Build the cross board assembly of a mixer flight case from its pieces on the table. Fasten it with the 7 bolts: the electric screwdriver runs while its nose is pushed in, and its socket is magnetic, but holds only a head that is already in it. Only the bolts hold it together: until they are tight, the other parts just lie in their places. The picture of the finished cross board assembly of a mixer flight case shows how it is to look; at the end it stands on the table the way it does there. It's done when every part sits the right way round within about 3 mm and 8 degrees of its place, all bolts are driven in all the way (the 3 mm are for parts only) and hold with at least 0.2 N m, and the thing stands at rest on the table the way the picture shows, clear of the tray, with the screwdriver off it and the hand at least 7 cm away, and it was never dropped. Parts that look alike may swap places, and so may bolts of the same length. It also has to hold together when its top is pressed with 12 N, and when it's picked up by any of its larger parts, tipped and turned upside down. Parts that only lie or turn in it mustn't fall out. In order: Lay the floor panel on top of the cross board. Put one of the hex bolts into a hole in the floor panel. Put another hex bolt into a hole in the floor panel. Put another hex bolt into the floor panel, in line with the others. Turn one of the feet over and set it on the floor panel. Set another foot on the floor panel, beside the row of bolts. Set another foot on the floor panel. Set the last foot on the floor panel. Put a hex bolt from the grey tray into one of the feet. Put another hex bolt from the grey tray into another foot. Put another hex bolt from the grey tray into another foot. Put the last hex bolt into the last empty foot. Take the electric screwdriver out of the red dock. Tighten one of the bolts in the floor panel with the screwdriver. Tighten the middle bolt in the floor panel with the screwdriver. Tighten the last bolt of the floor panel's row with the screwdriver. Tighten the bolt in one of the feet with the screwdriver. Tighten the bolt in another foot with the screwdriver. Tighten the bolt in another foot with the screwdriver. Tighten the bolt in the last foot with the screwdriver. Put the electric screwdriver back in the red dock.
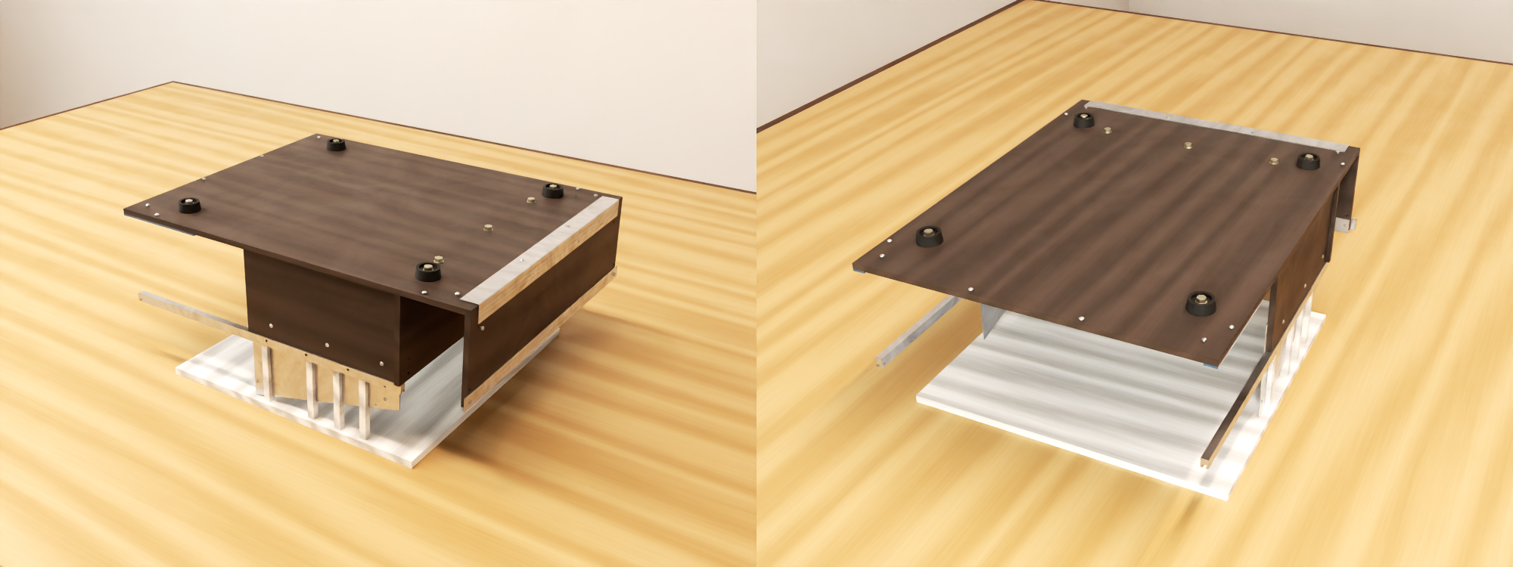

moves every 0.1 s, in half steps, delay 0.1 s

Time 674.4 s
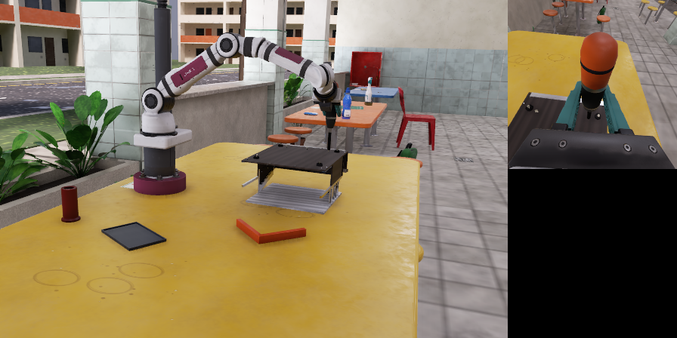C513 R564542628528550582594500467034

hold
R500500500
R500504500
R500504500
R498504499
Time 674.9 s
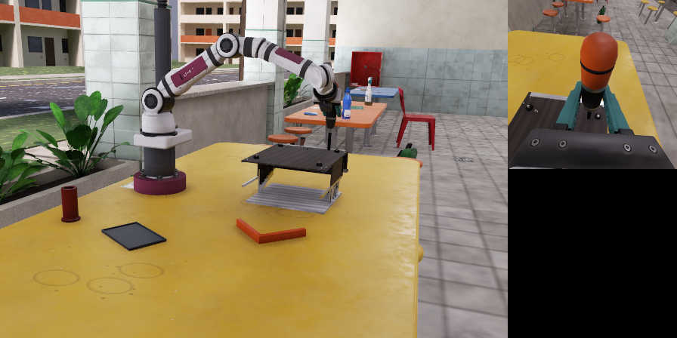C513 R564542628528550582594500467034

hold
hold
R500504500
hold
hold
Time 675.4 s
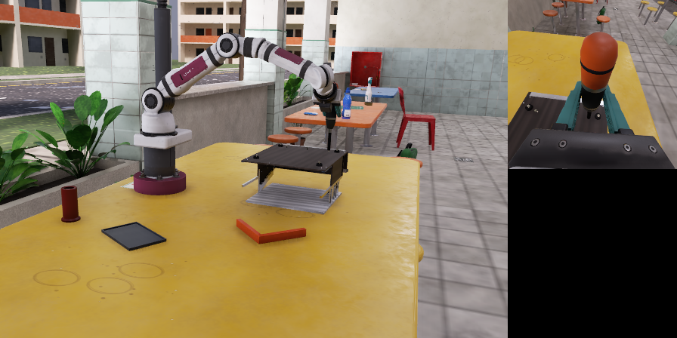C513 R564542628528550582594500467034

hold
hold
hold
hold
hold
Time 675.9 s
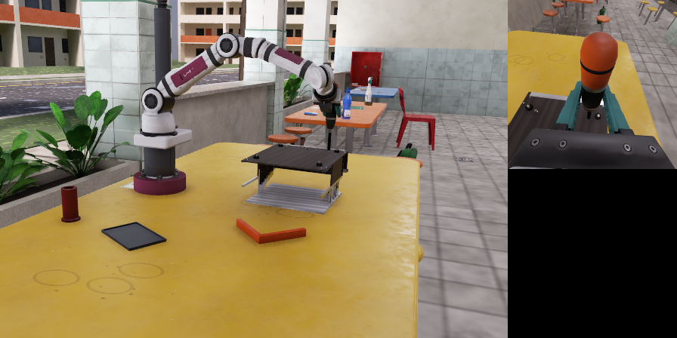C513 R564542628528550582594500467034

hold
hold
hold
hold
hold
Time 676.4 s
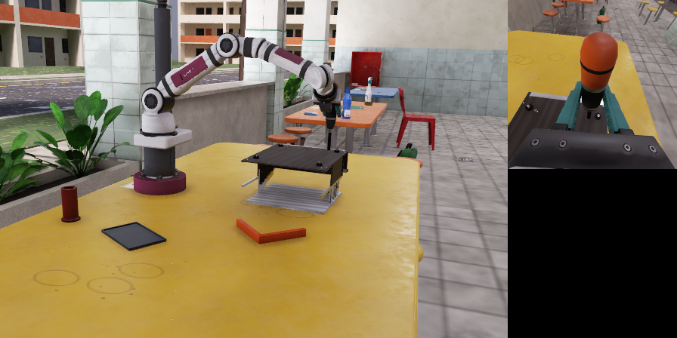C513 R564542628528550582594500467034

hold
hold
hold
hold
hold
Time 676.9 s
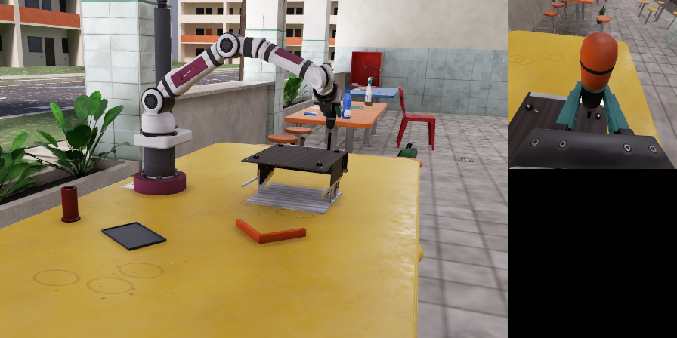C513 R564542628528550582594500467034

hold
hold
hold
hold
R500506497
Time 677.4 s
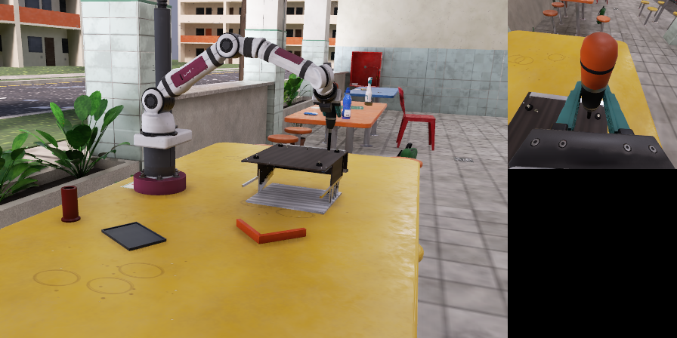C513 R564542628528550582594500467034

R500508497
hold
hold
hold
hold
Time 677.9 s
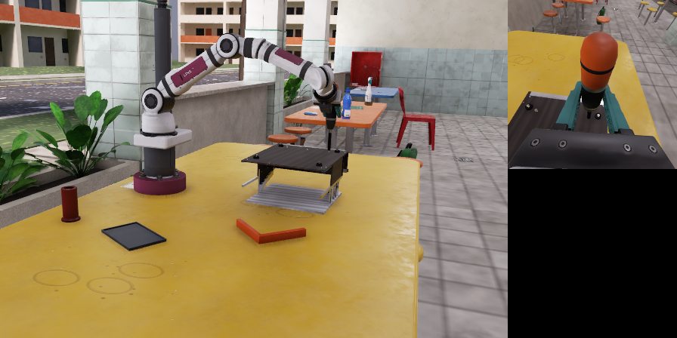C513 R564542628529550582594500467034

hold
hold
hold
hold
hold
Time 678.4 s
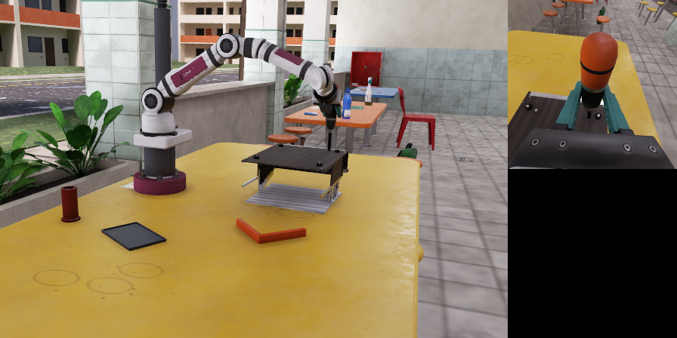C513 R564542628529550582594500467034

R497508500
hold
hold
R500506500
R500506500
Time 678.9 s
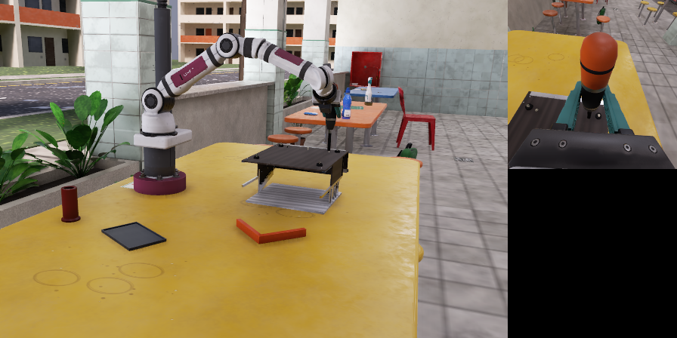C513 R564543628529550582594500467034

hold
hold
hold
hold
R500508500
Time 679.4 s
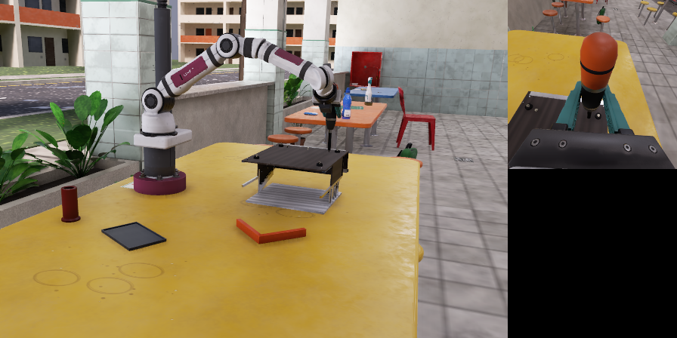C513 R564543628529550582594500467034

hold
hold
hold
hold
R497510500
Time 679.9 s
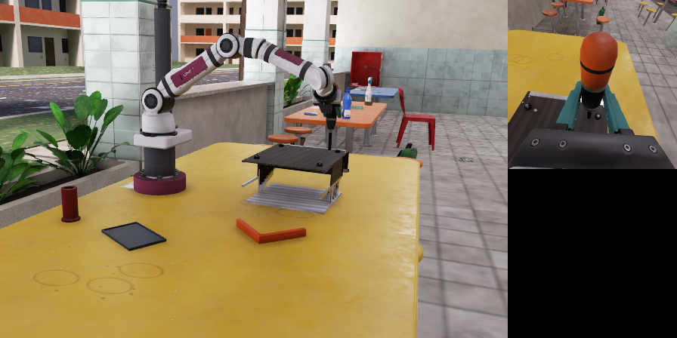C513 R565542628529549582594499467034

hold
hold
R500498500500500500500
hold
R500502500
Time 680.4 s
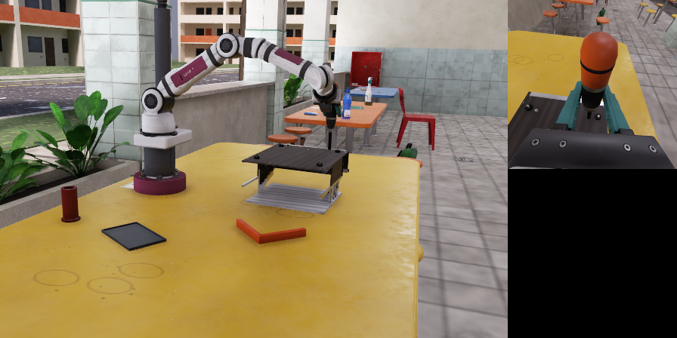C513 R564541628529549582594499467034

hold
hold
hold
hold
hold
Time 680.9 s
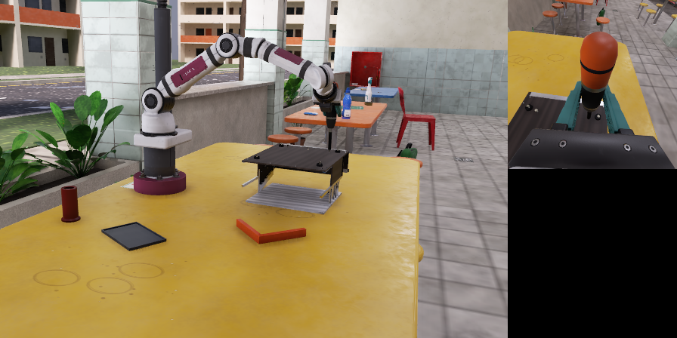C513 R564542628529549582594499467034

hold
hold
hold
hold
hold
